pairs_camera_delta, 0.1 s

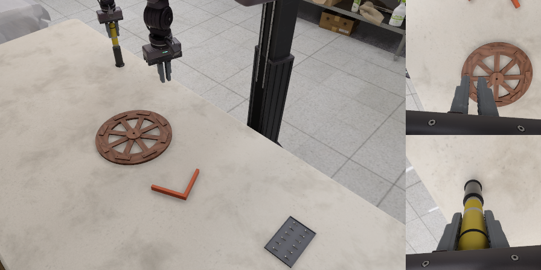R -434 -492 1645, 0 70 71, -91 29 -29, 30. L -122 -187 1100, 2 71 70, -89 34 -32, 10. Base. Camera 1739, -1 -71 -70

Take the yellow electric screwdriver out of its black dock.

R: position x=+0 y=-7 z=-5 rotation rx=+0.2 ry=+0.2 rz=-0.2 grip=-29 | L: position x=+0 y=+0 z=+0 rotation rx=+0.1 ry=+0.0 rz=+0.0 | base forward=+0 left=+0 turn_left=+0.0
